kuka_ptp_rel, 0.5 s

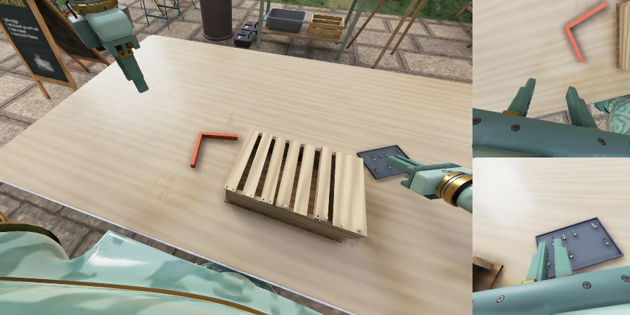R joints 71 80 -81 117 -155 23 43, 568 -318 62, 77 34 -54, 41 -91 0, 11. L joints 147 66 -115 114 -109 119 -25, 451 330 246, -1 0 -100, -50 -86 1, 49. Torso joints 202. Base. Head 18 57. Camera 196 22 461, 52 17 -84, 31 -95 0

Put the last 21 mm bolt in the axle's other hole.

R: PTP_REL {A1 -1.20, A2 -6.30, A3 0.75, A4 -6.36, A5 -0.74, A6 -0.10, A7 -0.65}
